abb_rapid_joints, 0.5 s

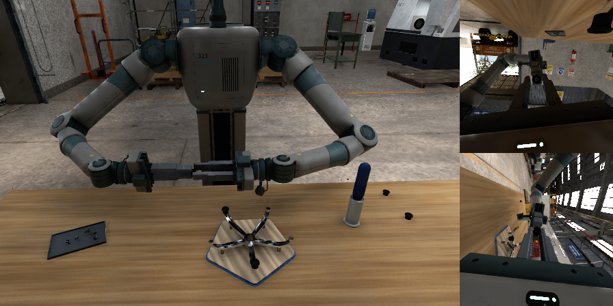R joints 26 54 -50 110 -33 46 -173, 471 -96 160, 0 100 0, 21 0 98, 16. L joints 40 39 -70 112 -40 24 -77, 470 -69 161, 0 -100 0, 98 0 -21, 30. Torso joints 686. Camera 1173 22 586, -89 1 -46, 2 100 -1
T_ROB_R: MoveAbsJ [26.3,53.6,-49.6,110.0,-32.9,45.7,-173.0], vmax, fine, tool0;
T_ROB_R: g_MoveTo 16.2;
T_ROB_L: MoveAbsJ [40.4,39.2,-70.2,112.2,-40.1,23.9,-77.1], vmax, fine, tool0;
T_ROB_L: g_MoveTo 30.1;
Set_torso [686.1];

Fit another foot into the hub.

T_ROB_R: g_MoveTo 7.5;
T_ROB_L: MoveAbsJ [40.5,39.0,-70.2,112.0,-40.3,24.0,-77.2], vmax, fine, tool0;
T_ROB_L: g_MoveTo 10.1;
